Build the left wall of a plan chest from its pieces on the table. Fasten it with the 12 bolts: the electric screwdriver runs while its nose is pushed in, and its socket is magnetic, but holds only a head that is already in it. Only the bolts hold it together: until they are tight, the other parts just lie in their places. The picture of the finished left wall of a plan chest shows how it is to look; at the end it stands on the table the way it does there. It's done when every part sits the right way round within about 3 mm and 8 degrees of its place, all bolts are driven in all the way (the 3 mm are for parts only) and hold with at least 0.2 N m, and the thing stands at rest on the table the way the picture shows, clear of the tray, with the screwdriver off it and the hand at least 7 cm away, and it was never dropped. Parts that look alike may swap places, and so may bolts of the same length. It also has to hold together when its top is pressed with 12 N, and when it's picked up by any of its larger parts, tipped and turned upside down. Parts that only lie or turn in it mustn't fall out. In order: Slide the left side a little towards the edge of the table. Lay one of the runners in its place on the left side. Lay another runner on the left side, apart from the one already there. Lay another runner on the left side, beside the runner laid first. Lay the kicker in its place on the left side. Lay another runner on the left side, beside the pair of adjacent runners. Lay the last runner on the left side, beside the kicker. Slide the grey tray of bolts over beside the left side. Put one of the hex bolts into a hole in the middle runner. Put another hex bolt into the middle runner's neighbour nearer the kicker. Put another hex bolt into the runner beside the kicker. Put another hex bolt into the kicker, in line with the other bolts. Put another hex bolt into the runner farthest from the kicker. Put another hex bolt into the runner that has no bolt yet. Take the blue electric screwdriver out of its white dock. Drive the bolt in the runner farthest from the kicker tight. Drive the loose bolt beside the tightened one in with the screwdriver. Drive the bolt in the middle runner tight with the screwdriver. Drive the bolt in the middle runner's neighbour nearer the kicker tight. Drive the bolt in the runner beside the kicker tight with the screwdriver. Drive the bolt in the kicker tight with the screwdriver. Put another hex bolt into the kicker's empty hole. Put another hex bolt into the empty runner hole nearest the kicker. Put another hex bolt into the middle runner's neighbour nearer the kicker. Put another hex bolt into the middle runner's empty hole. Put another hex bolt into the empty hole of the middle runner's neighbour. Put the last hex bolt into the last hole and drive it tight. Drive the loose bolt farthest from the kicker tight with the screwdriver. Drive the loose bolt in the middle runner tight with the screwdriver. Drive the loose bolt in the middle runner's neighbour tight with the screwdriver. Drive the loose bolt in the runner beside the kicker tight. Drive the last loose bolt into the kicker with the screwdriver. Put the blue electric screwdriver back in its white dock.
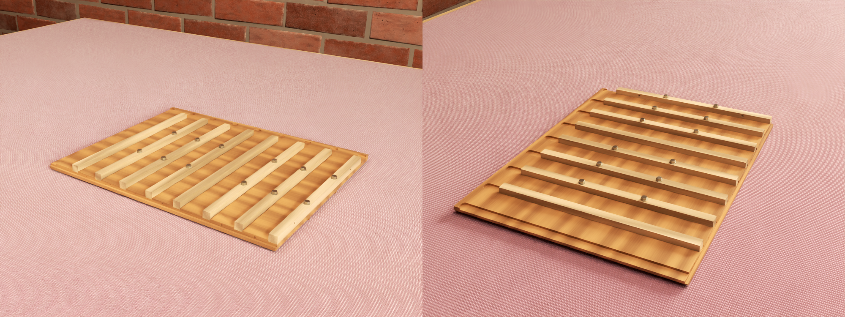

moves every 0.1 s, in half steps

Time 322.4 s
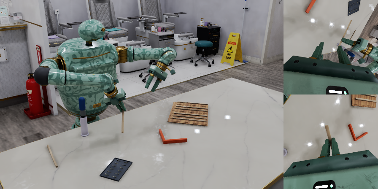C522 R477659600541586531591458496008e385599566 L510639617452579463437439452046e544609708

R535458549487442454500 L460498448484498518500
R532458546485446453500 L468498461489500513500
R529462541486454458500 L479500473493500508500
R524472531489468469500 L490502486
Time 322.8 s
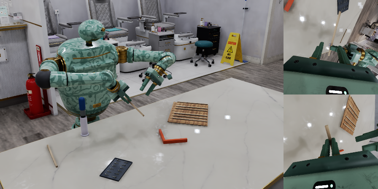C522 R484650610553574542566433534008e386603565 L503639607444571457444429456046e543613702

R516482522492480479500 L497500497497500501500
R507490511495490488500
hold
hold
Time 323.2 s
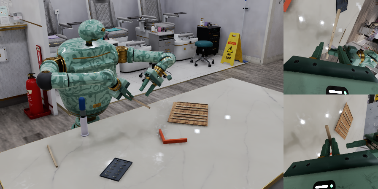C522 R486648612556570544555429543008e387605565 L502639607444570456445429457046e543614702

hold
R499498502
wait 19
L494502498500500500491
L486510491
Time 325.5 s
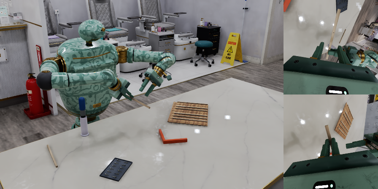C522 R486648612556570544556429543008e387605565 L502639606444570456444429457037e543614701

L480520485500500500481
L473530479
L472534476502500501497
L475528480
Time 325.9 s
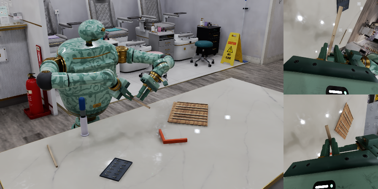C522 R486648612556570544556429543008e387605565 L496646602443570457445429456022e542617697

L481520486
L491510495
L496504499
L498500499
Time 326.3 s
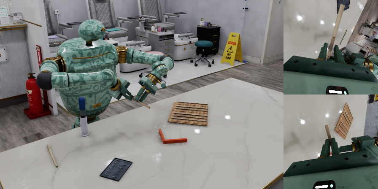C522 R486648612556570544556429543008e387605565 L494648600443570457445429456022e541618694

L498500499
L498500499500500500478
hold
L499498502
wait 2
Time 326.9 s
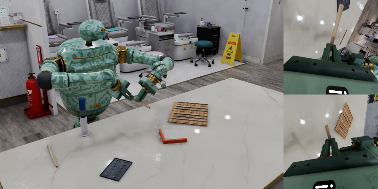C522 R486648612556570544556429543008e387605565 L494648600443570457445429456008e541618694

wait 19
R498500499500500500522
hold
hold
R499498502
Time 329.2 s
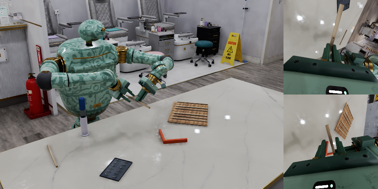C522 R486648612556570544556429543030e387605565 L494648600443570457445429456008e541618694

R497496501
R493492496
R487484489
R480476483
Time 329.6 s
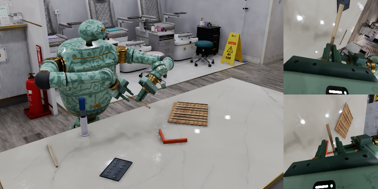C522 R484645611556570544556429543030e385604565 L494648600443570457445429456008e541618694

R473466479 L508502507500502494500
R465456472 L524506516500506485500
R459460470501502504500 L545512529505514472500
R463476472501506511500 L568520542509520459500e505468516
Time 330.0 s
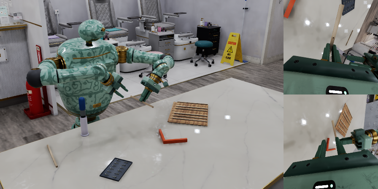C522 R476637604555571543558430542030e377601564 L502651605452579462432439460008e542617696

R458490468502514520500 L584524552511524453500
R440496456504522528500 L589526555511528451500
R425496445502528532500e446466506 L590526554514530450500
R417494438502530534500 L588522553518530451500
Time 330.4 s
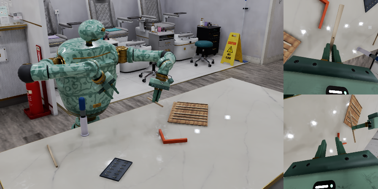C522 R463636594547581536577443528030e367595565 L521657616477595477408471473008e543611700

R415492436502530534500 L588520553521530452500
R416490434500532534500 L591520552523532453500
R415492436498534533500 L591520552525532455500
R415494438496534532500e453476517 L590520554528532457500
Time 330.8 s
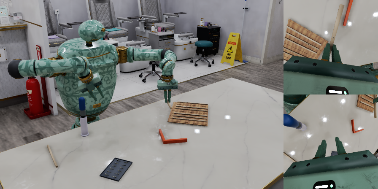C522 R445635580534590527593463507030e355591567 L541662627507600496400507495008e543609702

R414494439495534530500 L590520554530532459500
R414494439495536530500 L588518553532532460500
R416492440493538529500 L588518555535532463500
R416490442491538529500 L587518557537530463500
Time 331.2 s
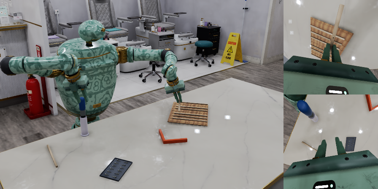C522 R426633567520597515597483482030e345588571 L560666639536592514408532523008e544610703

R417488444490536526500e467482517 L580516552533526468500
R417488444488536526500 L566512544529520474500
R422488448488534524500 L548508534523516480500
R433494452490530518500 L533510521517510486500
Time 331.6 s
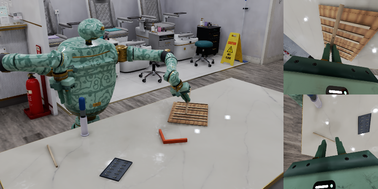C522 R409630556507600505591496458030e338585575 L574669648553581525419540543008e543612705

R451496462491522514500 L522506511511506493500
R467496477493514510500
R483496488494508506500
R493498496
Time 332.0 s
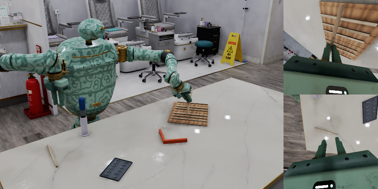C522 R403630551501600500586499449030e336585576 L575669649556579527421540545008e543613705

hold
hold
hold
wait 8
L499498502498498499500
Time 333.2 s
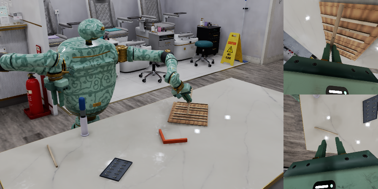C522 R403630551501600500586499450030e336585576 L575669649555579527421541545008e543613705

L504504508489486501500
L508510513479472502500
L509518519468456502500
L510522522461444504500
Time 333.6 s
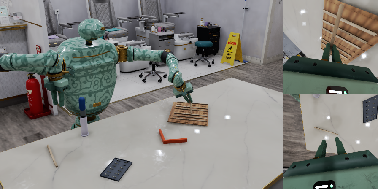C522 R403630551501600500586499450030e336585576 L577672652548584525412545515008e544613708

L512522523462440507500
L512522523464438508500
L513522525467434506500
L513522525470434507500
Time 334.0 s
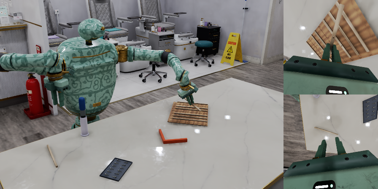C522 R403630551501600500586499450030e336585576 L580677657531593521416537461008e544615714

L511522526472434508500
L509522526474434509500
L511522526478432510500
L511522524482430511500
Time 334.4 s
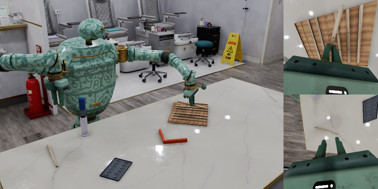C522 R403630551501600500586499450030e336585576 L583683662515598516446521418008e544616718

L508532521486436510500
L505542516491444510500
L503544511494464506500
L502540507497486501500
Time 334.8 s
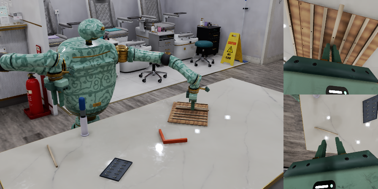C522 R403630551501600500586499450030e336585576 L584692665503599513477513404008e544619717

L501526503500498500500
L499510502
hold
hold
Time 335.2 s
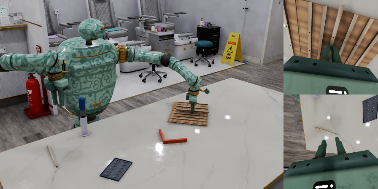C522 R403630551501600500586499450030e336585576 L584694665503599513477513404008e543621717

hold
L498500499
hold
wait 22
L494500505
